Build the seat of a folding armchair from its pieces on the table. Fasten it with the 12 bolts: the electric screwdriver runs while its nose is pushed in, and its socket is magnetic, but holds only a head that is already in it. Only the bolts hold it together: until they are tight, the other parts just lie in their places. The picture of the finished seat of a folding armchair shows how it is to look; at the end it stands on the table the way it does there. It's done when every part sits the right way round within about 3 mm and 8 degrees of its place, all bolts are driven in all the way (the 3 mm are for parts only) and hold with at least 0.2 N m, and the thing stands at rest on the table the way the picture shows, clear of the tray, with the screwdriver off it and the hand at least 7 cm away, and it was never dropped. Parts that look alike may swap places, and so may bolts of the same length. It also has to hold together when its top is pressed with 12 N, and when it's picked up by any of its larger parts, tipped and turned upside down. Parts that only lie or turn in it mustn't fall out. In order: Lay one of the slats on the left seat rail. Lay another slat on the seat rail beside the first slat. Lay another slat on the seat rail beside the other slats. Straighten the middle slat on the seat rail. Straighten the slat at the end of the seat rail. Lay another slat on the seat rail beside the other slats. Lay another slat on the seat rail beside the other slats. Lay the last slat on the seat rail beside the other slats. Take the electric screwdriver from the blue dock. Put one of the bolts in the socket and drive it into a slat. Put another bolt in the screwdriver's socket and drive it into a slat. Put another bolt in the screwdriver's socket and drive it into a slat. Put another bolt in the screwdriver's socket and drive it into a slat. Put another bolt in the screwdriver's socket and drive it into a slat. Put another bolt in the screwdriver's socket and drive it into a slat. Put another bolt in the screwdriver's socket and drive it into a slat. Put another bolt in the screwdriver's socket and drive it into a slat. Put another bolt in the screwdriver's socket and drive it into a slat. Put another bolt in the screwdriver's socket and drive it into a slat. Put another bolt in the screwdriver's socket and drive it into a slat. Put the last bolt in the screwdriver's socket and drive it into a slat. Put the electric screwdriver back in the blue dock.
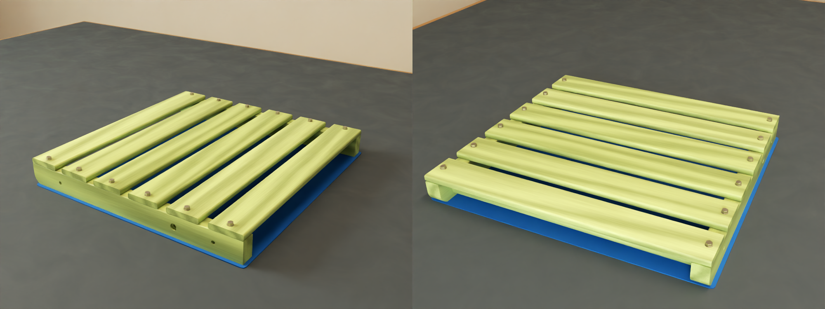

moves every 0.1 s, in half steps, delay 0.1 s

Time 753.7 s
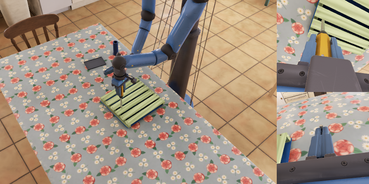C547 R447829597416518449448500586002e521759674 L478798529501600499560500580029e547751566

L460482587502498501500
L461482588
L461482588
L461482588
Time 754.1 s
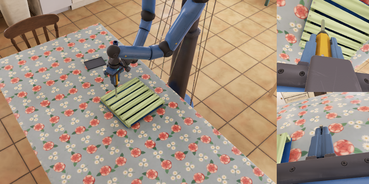C547 R447829596416518449448500586002e521759674 L469795548500600499559500581029e543750572

L461482586
L459482584
L460484587
L459484589
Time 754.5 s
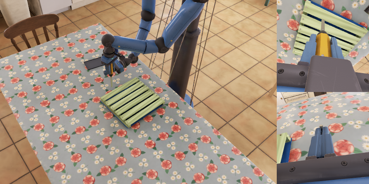C547 R447829596416518449448500586002e521759674 L460791567501600499559500581029e536747578

L457484590
L457484588
L461484583
L466486572
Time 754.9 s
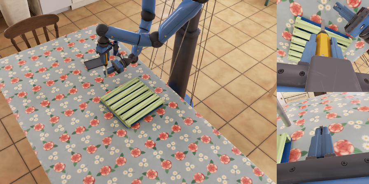C547 R447829597416518449448500586002e521759674 L452789585501600499559500581029e530743584

L478494546
L490502523
L497506510
L498502503
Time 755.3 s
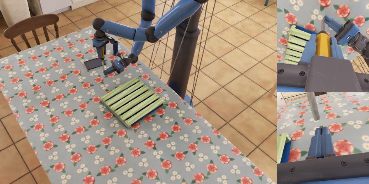C547 R447829597416518449448500586002e521759674 L446788596501600500559500581029e525739589

L500500500
hold
hold
hold
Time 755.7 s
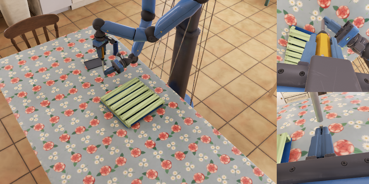C547 R447829597416518449448500586002e521759674 L446788596500600500559500581029e525739589

hold
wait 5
L502500501
L503504502
L505506504
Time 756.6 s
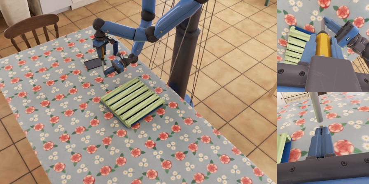C547 R447829597416518449448500586002e521759674 L446789597500600500559500581029e525739589

L503504502
L500504500
L500504500
L500502500
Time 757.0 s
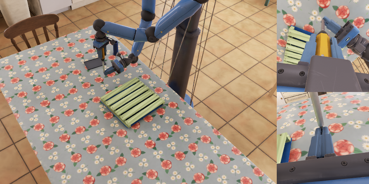C547 R447829597416518449448500586002e521759674 L447791597501600500559500581029e525739589

L501500498
L501498498502494501500
L503498500502480501500
L502500501500468500500
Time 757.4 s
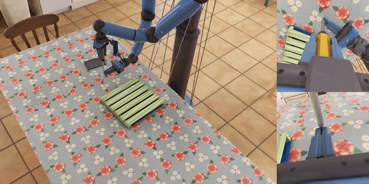C547 R447829597416518449448500586002e521759674 L447791597500600501553500585029e526740588

L499500502498464499500
L498500499500464500500
L500500497500464500500
L502500497500464500500
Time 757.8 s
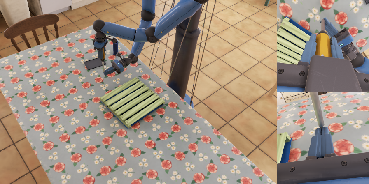C547 R447829597416518449448500586002e521759674 L447791597500600500531500595029e525739588

L503500500500464500500
L503500502500464500500
L502500504500464500500
L500500503500464500500
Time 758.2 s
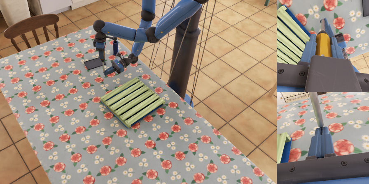C547 R447829597416518449448500586001e521759674 L447791597500600500500500600029e526740589

L499500502500464500500
L498500499502464501500
L501500498502464501500
L501498498502464501500
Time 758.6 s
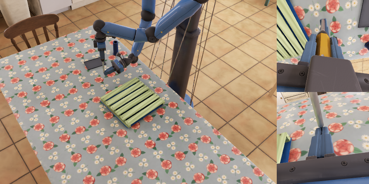C547 R447829597416518449448500586001e521759674 L447791596500600500473500596029e526740588

L502498501500464500500
L500500503500464500500
L499500502502466501500
L500498500502466501500
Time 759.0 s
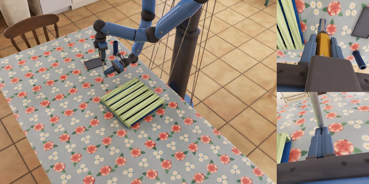C547 R447829597416518449448500586002e521759674 L447791597500600500447501585029e526740589

L500498500502464501500
L500500500502464501500
L500500500502464501500
L502498501502470501500
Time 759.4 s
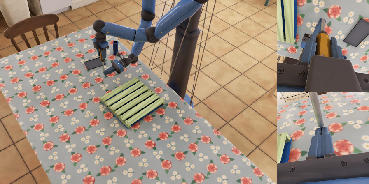C547 R447829597416518449449500586001e521759674 L447791596500600500426500567029e526740588

L502498501502484501500
hold
hold
hold
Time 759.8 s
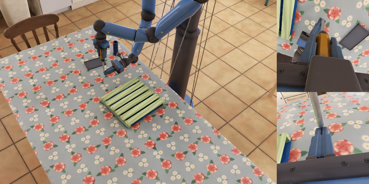C547 R447829597416518449449500586002e521759674 L447791596500600500421500562029e526740588

hold
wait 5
L500492500
L499488502
L498490499500500500500
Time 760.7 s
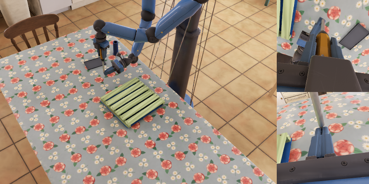C547 R447829596416518449448500586002e521759674 L447790597500600501422500562029e526740588

L498492499
L497492498
L496490499
hold
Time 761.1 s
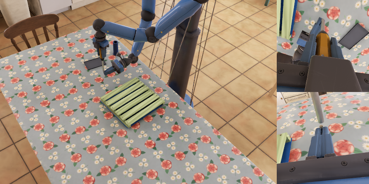C547 R447829596416518449448500586002e521759674 L446789596500600500422500562029e525739588

hold
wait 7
L503498500
L504502498
L507508498
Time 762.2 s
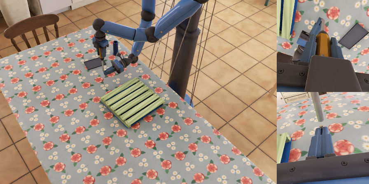C547 R447829597416518449448500586002e521759674 L446789596500600500422500562029e525739588

L506508499
L503504500500502500500
L500502500
L500504500
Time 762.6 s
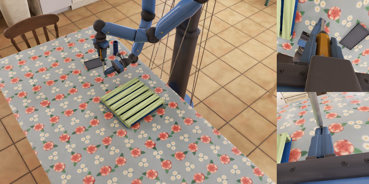C547 R447829597416518449448500586002e521759674 L447791596500600500422500563029e526740588

hold
hold
L503500500
hold
hold
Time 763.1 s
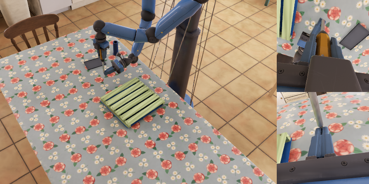C547 R447829597416518449448500586002e521759674 L447791596500600500422500563029e526740588

L500500500
hold
hold
hold
hold
